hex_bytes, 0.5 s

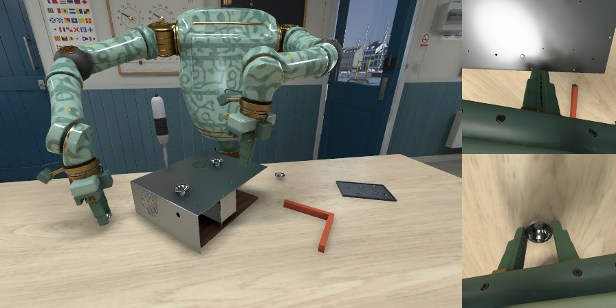R -329 336 463, 11 99 4, -37 0 93, 35. L 32 203 489, -14 98 13, 73 1 68, 0. Base. Camera 364, 0 35 94, 100 1 0

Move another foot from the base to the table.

7FB81881B800800800B9E800800800800800800F45800800800
